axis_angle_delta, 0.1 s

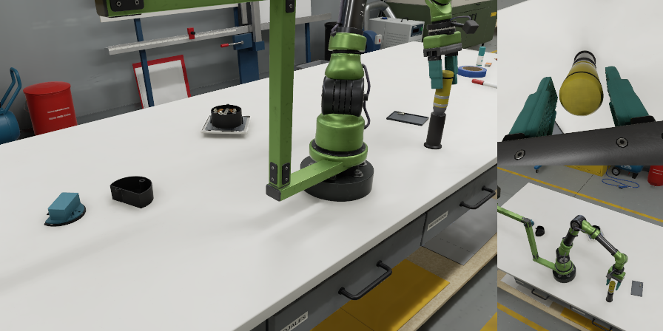R -39 -376 943, -25 2 -97, 9 100 0, 54. Camera -573 751 1269, 69 -58 -44, -65 -76 -2

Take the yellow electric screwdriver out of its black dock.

position: -0.4 0.2 -2.2; rotation: -0.97 -0.09 0.23 0.1; gripper: 5.4
